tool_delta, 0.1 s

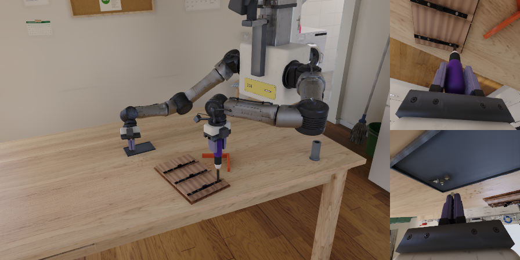R -348 722 1332, 10 82 -57, 99 0 16, 2. L 62 577 1046, -1 100 0, 79 0 61, 34. Base. Camera 763, -2 43 90, 100 4 0

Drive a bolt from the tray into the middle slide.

R494501490500500500506 L500501504500500500467
